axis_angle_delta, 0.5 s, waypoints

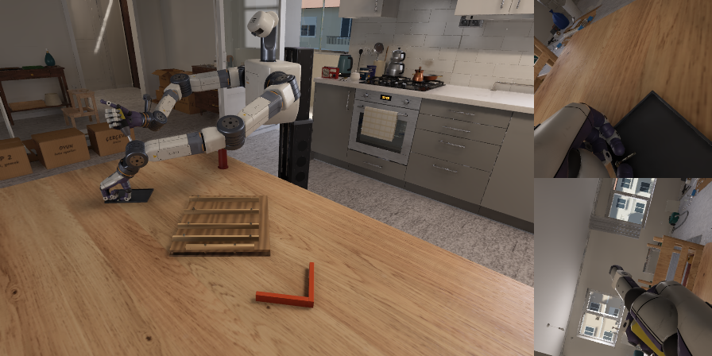R 731 86 284, 33 84 44, 94 -31 -12, 0, tips 67 94 80, 21 40 81, 5 40 80, -11 38 78, -29 45 75. L 762 274 -2, 1 0 -100, -87 49 -1, 3, tips 18 -34 106, 18 -60 107, 6 -44 74, -10 -40 66, -21 -39 59. Base. Camera 694 1377 564, -38 -82 -43, -91 42 1

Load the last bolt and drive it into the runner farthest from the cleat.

right position: 0.0 0.0 0.1; rotation: -0.80 0.60 0.02 0.2; thumb: -0.1 0.0 0.1; index: 0.0 -0.1 -0.4; middle: -0.1 0.1 -0.5; ring: -0.1 0.0 -0.6; little: 0.0 0.0 -0.1
left position: -0.1 0.0 -0.2; rotation: 0.36 0.91 -0.19 0.1; gripper: 0.0; thumb: 0.0 -0.6 -0.2; index: 0.1 0.6 -0.3; middle: 0.0 0.0 -0.5; ring: 0.0 0.0 -0.6; little: 0.1 -0.1 -0.5
base: 0.0 0.0 0.0
